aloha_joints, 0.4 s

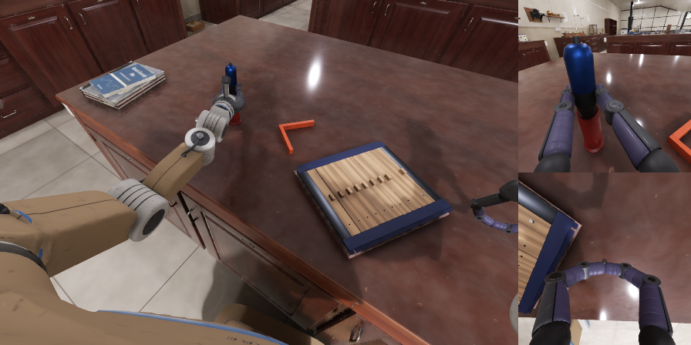R joints 50 4 14 67 -17 -116 106, 516 -352 71, 0 1 -100, -22 -98 -1, 0, tips 0 -6 130, 0 5 130. L joints 36 11 -13 63 12 -14 105, 716 353 144, 99 14 -9, 14 -99 0, 28, tips 0 -9 150, 0 -54 155. Torso joints 439. Base. Head 23 50. Camera 99 29 544, 59 25 -77, 38 -92 0
[0.629, 0.192, -0.232, 1.104, 0.204, -0.238, 1.834, 0.22, 0.000, -0.009, 0.150, 0.000, -0.054, 0.155, 0.880, 0.069, 0.246, 1.176, -0.300, -2.023, 1.845, 0.00, 0.000, -0.006, 0.130, 0.000, 0.005, 0.130, 0.439, 0.000, 0.000, 0.000, 0.395, 0.874]

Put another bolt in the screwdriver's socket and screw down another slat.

[0.626, 0.196, -0.231, 1.108, 0.204, -0.241, 1.833, 0.10, 0.000, -0.058, 0.108, 0.000, 0.021, 0.143, 0.880, 0.069, 0.245, 1.176, -0.300, -2.023, 1.845, 0.00, 0.000, -0.005, 0.130, 0.000, -0.001, 0.126, 0.439, 0.000, 0.000, 0.000, 0.394, 0.874]
